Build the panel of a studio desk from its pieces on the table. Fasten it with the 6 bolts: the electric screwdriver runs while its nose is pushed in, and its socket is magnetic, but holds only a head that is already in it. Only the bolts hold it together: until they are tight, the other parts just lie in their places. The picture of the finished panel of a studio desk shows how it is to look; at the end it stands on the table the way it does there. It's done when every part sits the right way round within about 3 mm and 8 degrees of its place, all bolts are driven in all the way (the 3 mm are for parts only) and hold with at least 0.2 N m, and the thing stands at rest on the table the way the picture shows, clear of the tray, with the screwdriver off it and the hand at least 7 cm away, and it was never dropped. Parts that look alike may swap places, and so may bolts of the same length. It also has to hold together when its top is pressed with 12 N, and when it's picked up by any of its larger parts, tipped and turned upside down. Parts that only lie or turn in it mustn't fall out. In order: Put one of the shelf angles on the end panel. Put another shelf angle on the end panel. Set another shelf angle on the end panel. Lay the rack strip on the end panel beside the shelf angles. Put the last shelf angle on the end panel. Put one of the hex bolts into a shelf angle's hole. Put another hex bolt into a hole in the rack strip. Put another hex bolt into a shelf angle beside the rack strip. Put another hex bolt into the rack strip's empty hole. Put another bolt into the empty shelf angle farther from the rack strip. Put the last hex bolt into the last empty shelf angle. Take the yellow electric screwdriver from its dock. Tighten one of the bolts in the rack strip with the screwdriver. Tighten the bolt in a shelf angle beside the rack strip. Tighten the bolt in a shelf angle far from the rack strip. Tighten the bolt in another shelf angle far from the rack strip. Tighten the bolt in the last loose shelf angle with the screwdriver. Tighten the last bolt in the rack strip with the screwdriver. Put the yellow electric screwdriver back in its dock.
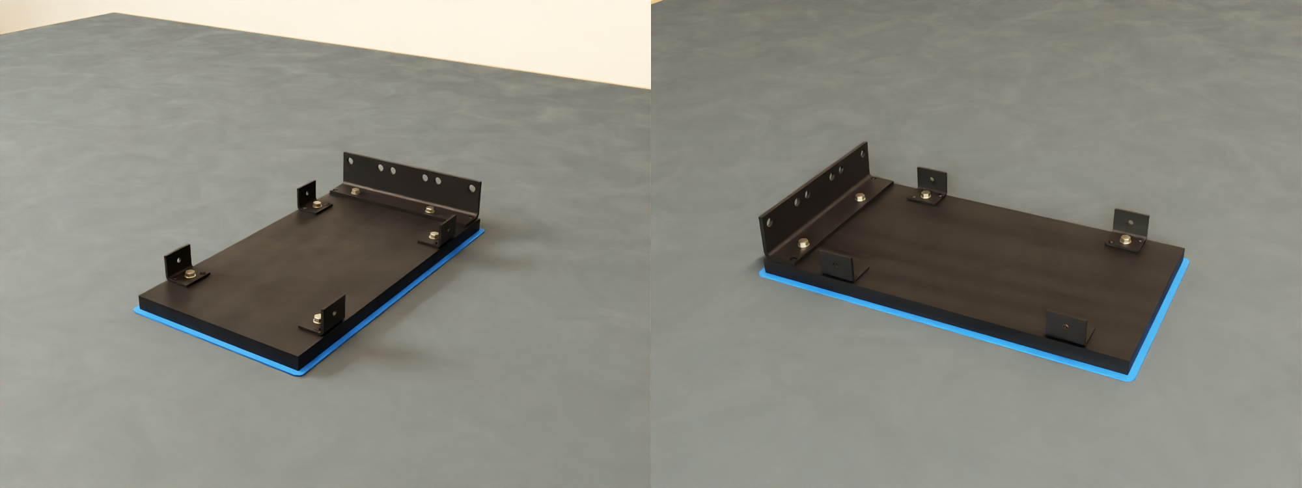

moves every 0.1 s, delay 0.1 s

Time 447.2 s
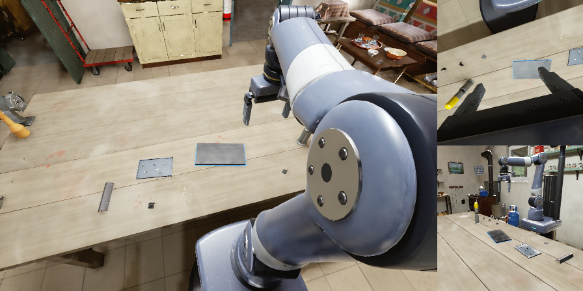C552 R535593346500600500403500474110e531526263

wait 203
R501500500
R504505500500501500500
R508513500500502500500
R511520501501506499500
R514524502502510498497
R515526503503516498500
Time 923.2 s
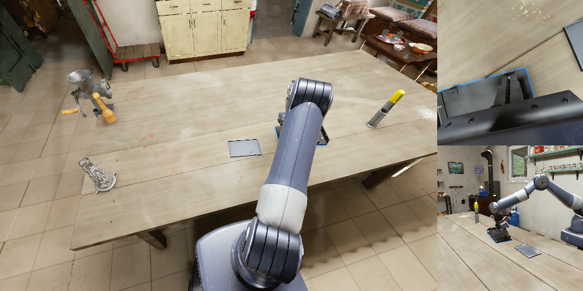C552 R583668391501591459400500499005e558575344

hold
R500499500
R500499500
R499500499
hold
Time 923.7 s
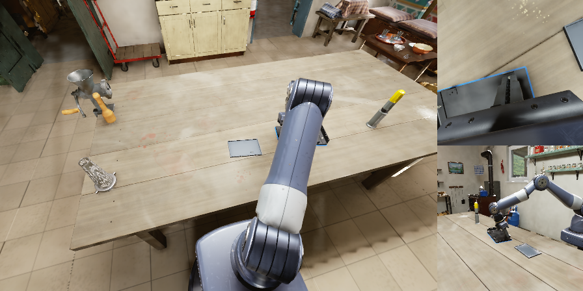C552 R583669391501591459400500499005e558575344

R499500499
hold
hold
R500499499500500501500
hold
hold
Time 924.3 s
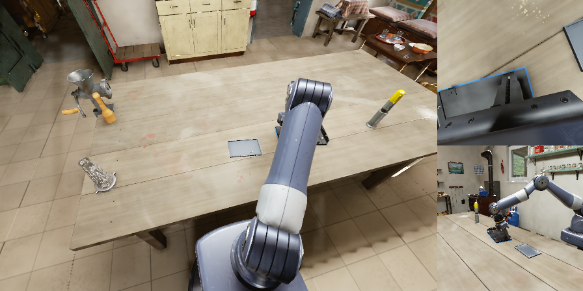C552 R583669391500591459400500499005e558575344

R500500499
hold
R500500499
hold
hold
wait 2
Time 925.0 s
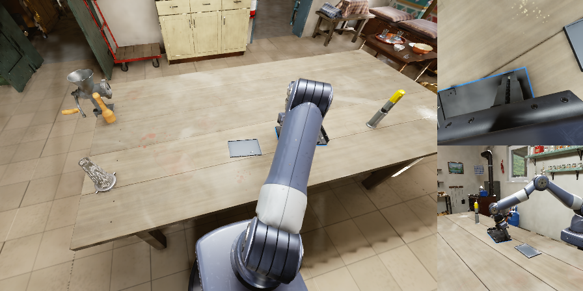C552 R583669391500591459400500499005e558575345

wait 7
R500500499
hold
R500500499
hold
hold
hold
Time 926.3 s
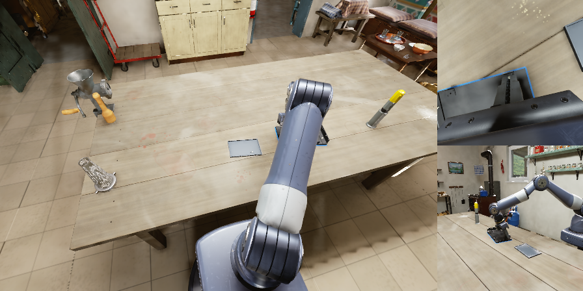C552 R583670391500591459400500499005e558575345

hold
hold
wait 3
R500500499
R500500499500500500515
R500500499500500500506
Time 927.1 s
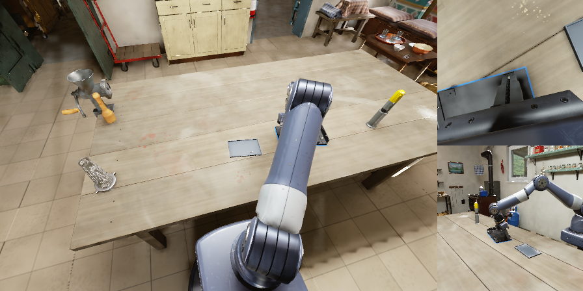C552 R583670391500591459400500499005e558575345

hold
R500498499
R500495500
R500492500
R500491499
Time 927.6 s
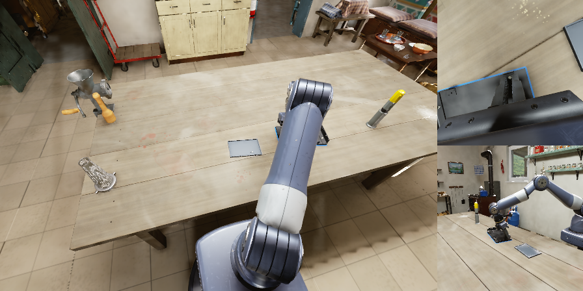C552 R583669391500591459400500499011e558575344

R500491498
R499492499
R499495499
hold
R500499499
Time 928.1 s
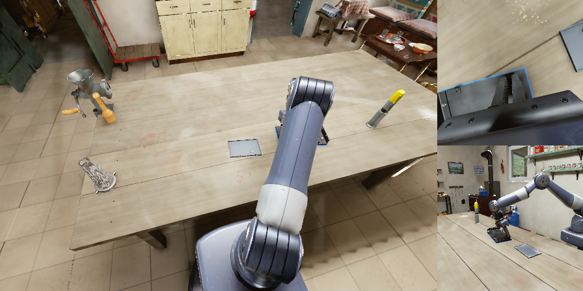C552 R583665390500591459400500499011e558573343

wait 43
R500498499
R497493499
R493486497501500500504
R485485493502500500500
R478487489504500500503
R469491487508499500500
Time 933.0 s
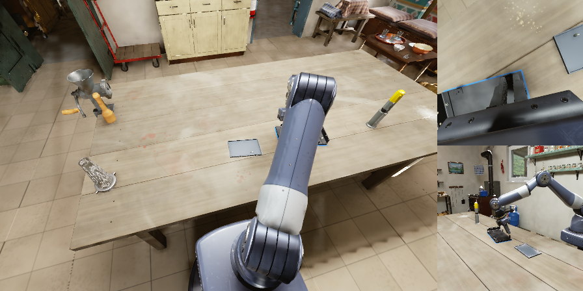C552 R581662390500592460400500499015e556568341

R462495486511499500504
R458497485513500500500
R458498485514500500504
R458501485514499501500
R458504486514499501500
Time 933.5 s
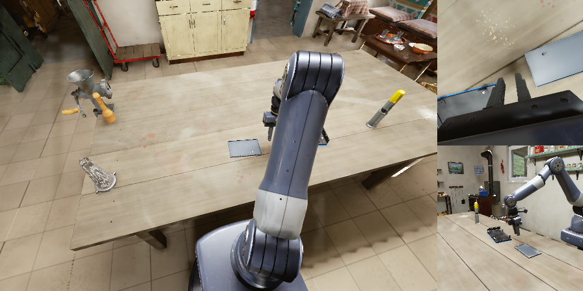C552 R560659382501598480400501498023e545550328

R463505487512500500500
R468507489509500501500
R476513492505500501500
R485518495502500500505
R493519497501500500500
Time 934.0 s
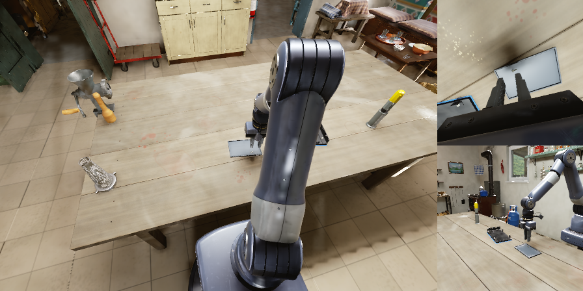C552 R541663376500600499400500497023e536542320

R499515499
R501509499
hold
hold
R500499500500500500503
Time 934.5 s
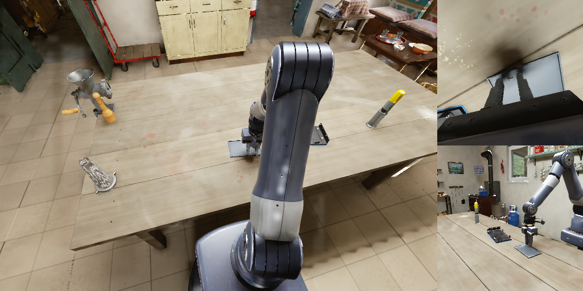C552 R539670375500600500400500497028e535544323

hold
R500500499500500500497
hold
hold
hold
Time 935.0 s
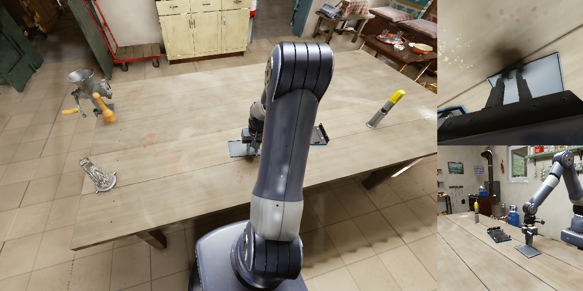C552 R539670375500600500400500497026e535544323

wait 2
R501499500500500500492
R501501500500498501500
R501504500500496501500
R500505500
R499504500
R499503500
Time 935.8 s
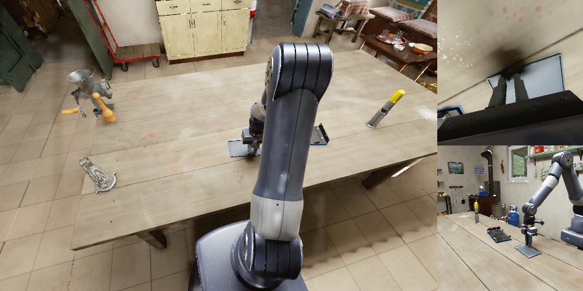C552 R539671375500600500400500494018e536545324

R499503500
hold
hold
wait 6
R501500500500500500497
hold
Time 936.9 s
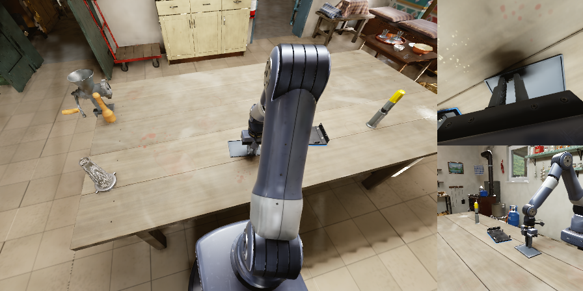C552 R539673375500600500400500494018e536546325

R500500500500500500497
R500500499500500500497
hold
R500500499500500500497
hold
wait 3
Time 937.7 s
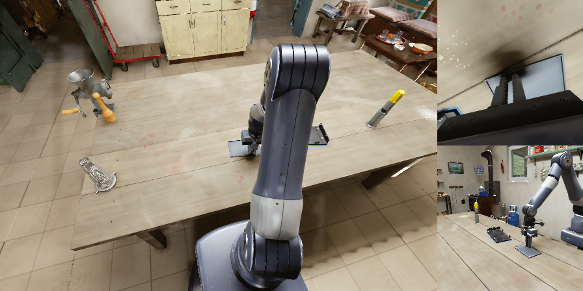C552 R539673375500600500400500494012e536546325

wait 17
R500498500
R500492500
R501487503
R503487512500502500500
R505492520500504500500
R505502517500504500500
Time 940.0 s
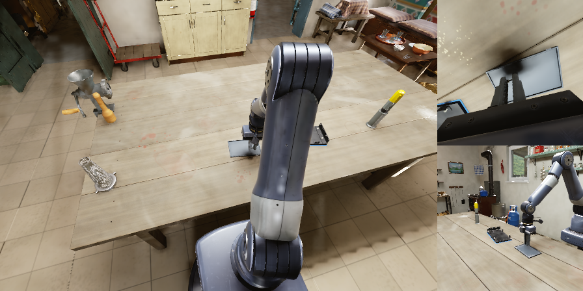C552 R540668378500600500400500495012e536545324

R503509510
R501511504
R500510501
hold
R500501499
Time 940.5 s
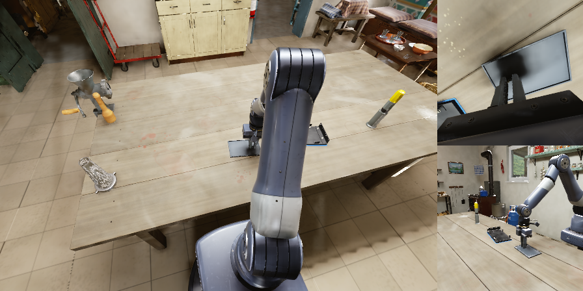C552 R541673383500600499400500499012e536549329

hold
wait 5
R500500500500500500511
hold
hold
R501499499
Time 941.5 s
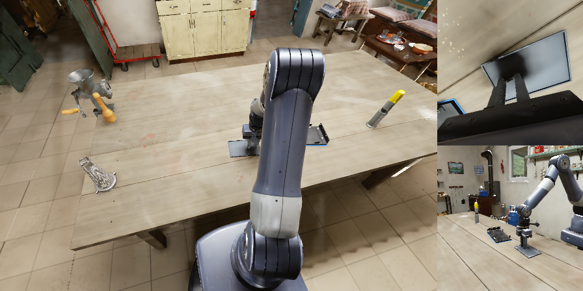C552 R541673383500600500400500499023e536549329

hold
R500495499
R500491500
R500487500
R500486500
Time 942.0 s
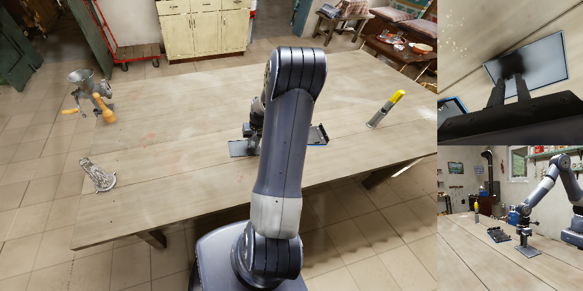C552 R541670383500600500400500499023e536548328

R500486499
R500489500
R501494500
hold
hold
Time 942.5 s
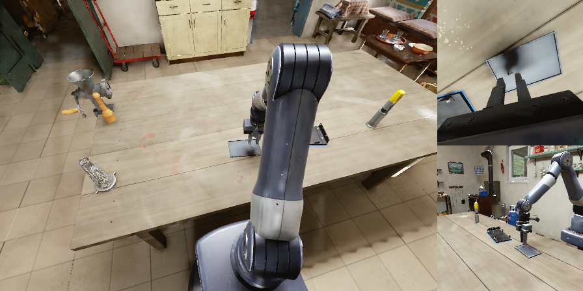C552 R541665383500600500400500499023e536546325

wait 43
R500499499499501500500
R501496499498503501500
R503495499497506503500
R503497498495510506500
R502499497492514509500
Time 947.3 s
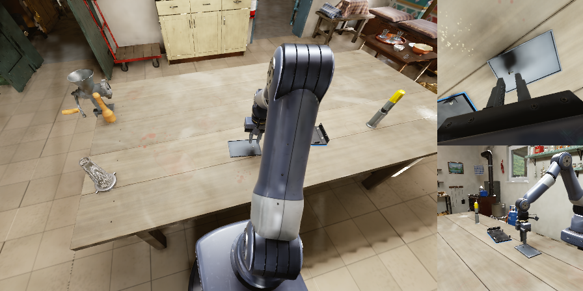C552 R542664383497600496400497505023e537546325

R501500497489519511500
R499501497487522512500
R498501497487523513500
R499500498487523514500
R499500498487524514500
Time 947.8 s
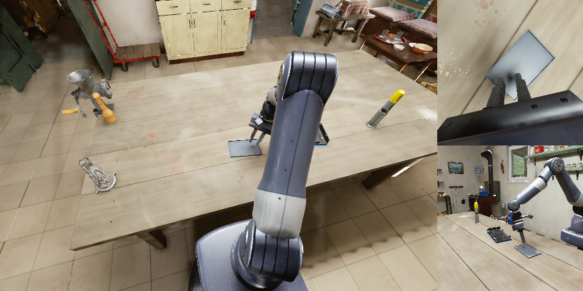C552 R541664382470594481412482545023e544552331

R498500499487524514500
R498499499487523514500
R499499499486523514500
R499499500486524514500
R499499500487523513500
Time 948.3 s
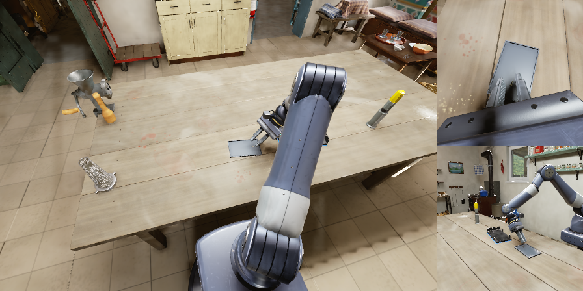C552 R540664382441578478443479580023e555561336

R499499500488523513500
R500499501488522513500
R501499501489519511500
R500500500491516509500
R499501500493513508500
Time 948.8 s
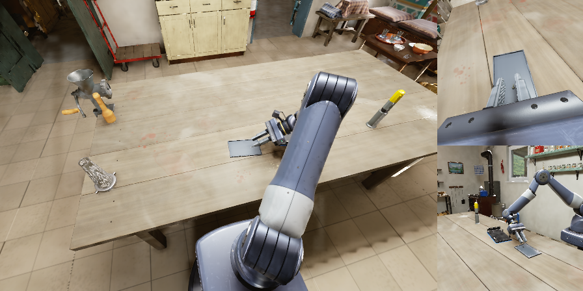C552 R540664383417556493488494599023e564567337

R500504501495509506500
R501511500497505503500
R501514499
R500508499
hold
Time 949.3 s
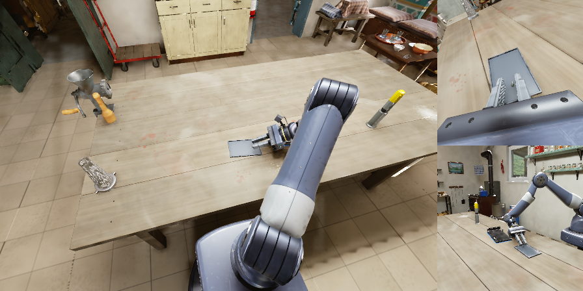C552 R540668383413550499500501600023e568571338

hold
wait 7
R500500500501500500491
R500503500
R500504500500500500500
R500504500
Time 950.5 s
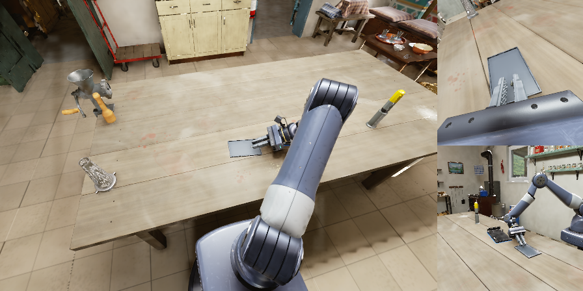C552 R540669383413550500500500600014e568572338

R500503500
R500502499
R499501499
hold
hold
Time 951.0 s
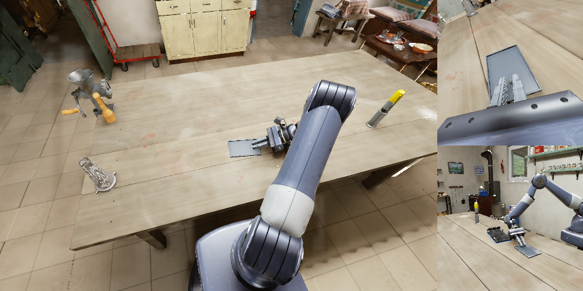C552 R540671383413550500500500600014e568573339

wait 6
R500500499500500500486
hold
R500500500
hold
hold
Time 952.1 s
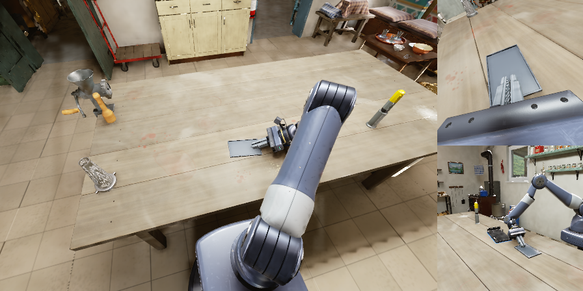C552 R540671383413549500500500600006e568573339

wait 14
R500495499
R501487499
R505479499499502498500
R510475500497504497500
R516476501495506495500
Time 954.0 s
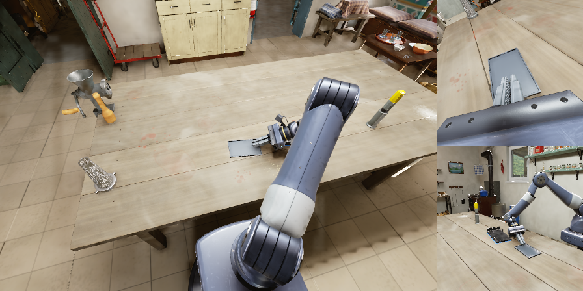C552 R541666383414551500501501600006e568569337

R522480503492509493500
R527485505490513490500
R532489506488516487500
R534493505486518485500
R533497504485519485500
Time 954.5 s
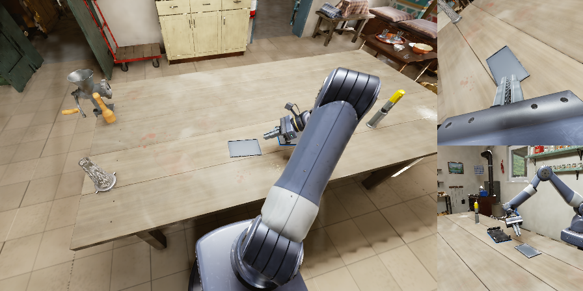C552 R554656386424564508522515596006e568559329

R533499503485519485500
R533500503486519485500
R534501503485519484500
R533502504485519485500
R533502504486519485500
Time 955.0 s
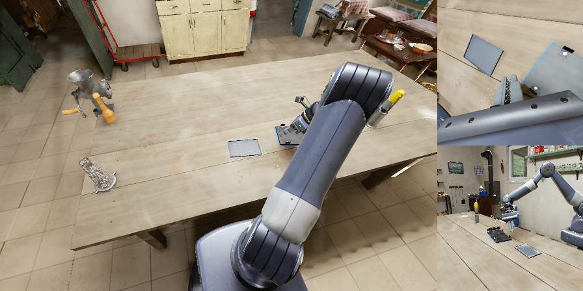C552 R573656388449586509560528575006e567555325

R533501503486519485500
R534500502485519485500
R534501502485518485500
R534502502485519485500
R532502501485519485500
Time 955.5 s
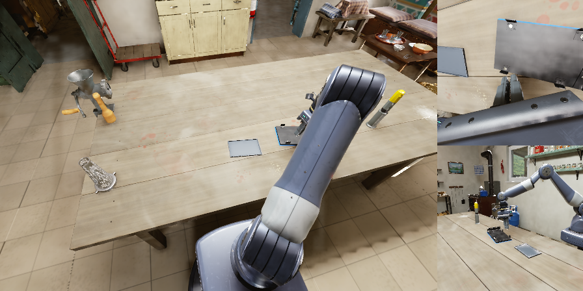C552 R592657390477597497589523540006e567559328

R531502500486517486500
R529503500489514488500
R528505500491512490500
R526507501493509493500
R523511502495506495500
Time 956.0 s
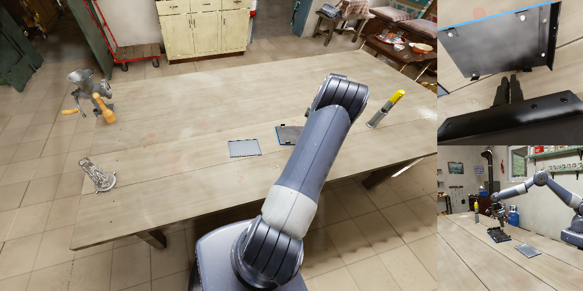C552 R609658391497597478600505508006e571570336

R517516501497503497500
R511518501
R504518500500501499500
R500512499
R499505499
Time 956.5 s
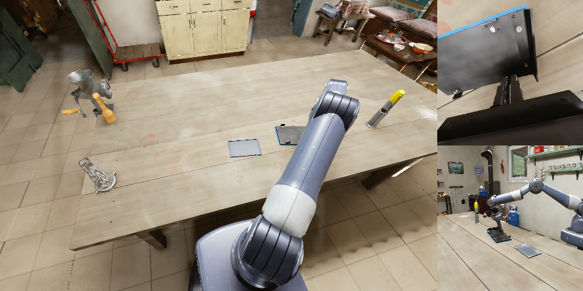C552 R617667392500596473600500501006e575582340

hold
hold
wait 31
R500500499
hold
hold
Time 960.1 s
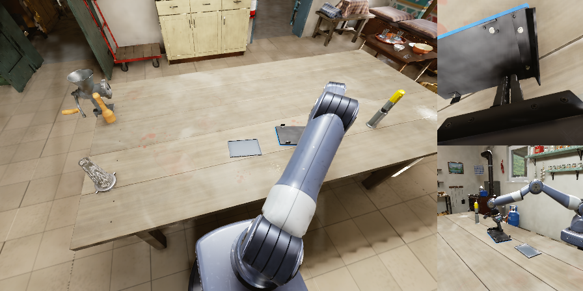C552 R617669392500596473600500501006e575582340

R500499499
R500500499
hold
hold
R499499499
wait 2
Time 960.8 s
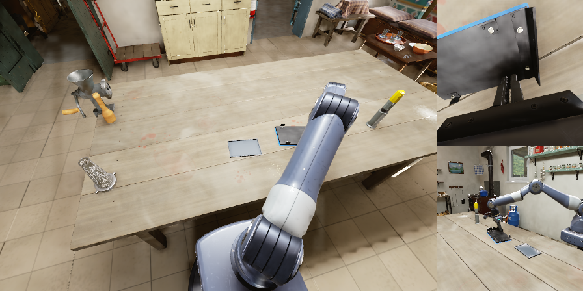C552 R617669391500596473600500501006e575582340

R500500499
hold
hold
R500501499
hold
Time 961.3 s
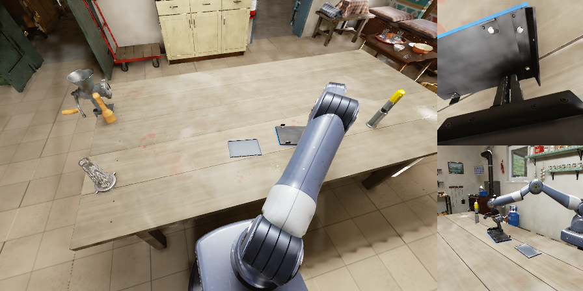C552 R617669391500596473600500501006e575582340

R500500499
hold
hold
hold
hold
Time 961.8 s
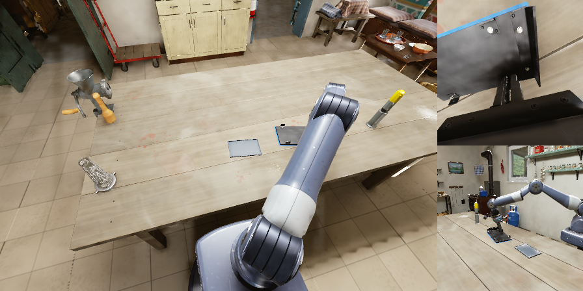C552 R617670391500596473600500501006e576582340

hold
hold
hold
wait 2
R500500499
R500501499500500500515
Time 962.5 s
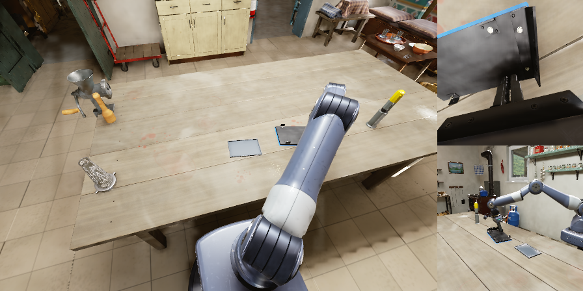C552 R617670391500596473600500501006e576582340

R500501499500500500504
hold
hold
R499498500
R499496500
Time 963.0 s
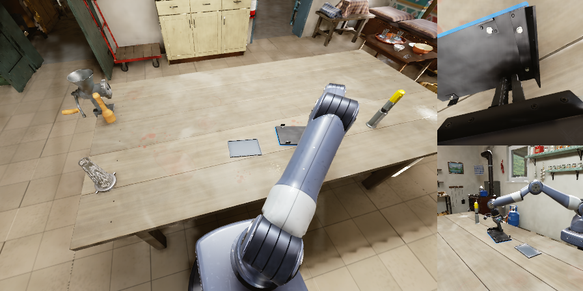C552 R617670391500596473600500501010e576583340

R499493499
R499491499
R500490499
R500491499
R500493499
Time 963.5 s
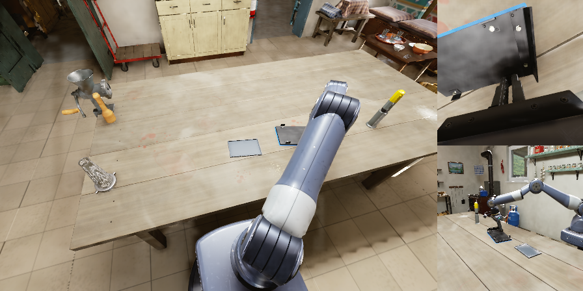C552 R617666391500596473600500501010e575581339

hold
hold
R499499499
hold
hold
R500499499
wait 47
R499495500
R497488500501499500500
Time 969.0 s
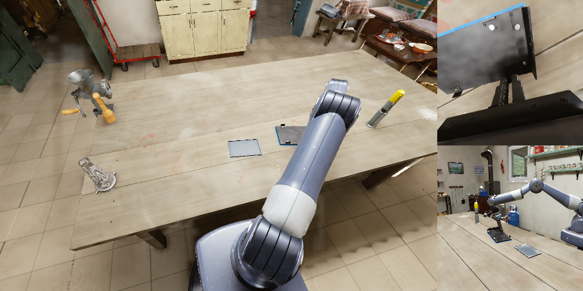C552 R617665391500596473600500501010e575580339

R495480500501496500506
R492475501502492501500
R490471500503487504515
R489469499504482505500
R488468499504478506515
